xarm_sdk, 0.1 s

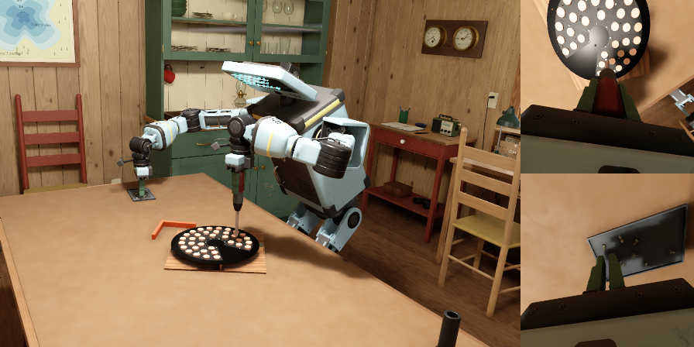R 576 -388 31, 0 0 -100, -21 -98 1, 7. L 462 217 224, 0 0 -100, -86 -50 0, 32. Base. Camera 1226 1461 719, -54 -79 -29, -84 55 6
right.set_servo_cartesian([575.9, -387.8, 30.7, 179.7, 0.2, -12.4])
right.set_gripper_position(55)
left.set_servo_cartesian([462.3, 217.3, 224.1, 179.9, -0.1, -59.8])
left.set_gripper_position(247)
base.move(0.0, 0.0, 0.0)

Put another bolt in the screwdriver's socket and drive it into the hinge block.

right.set_servo_cartesian([575.9, -387.9, 30.3, 179.7, 0.2, -12.4])
right.set_gripper_position(66)
left.set_servo_cartesian([461.7, 198.4, 231.1, 180.0, 0.0, -59.8])
left.set_gripper_position(0)
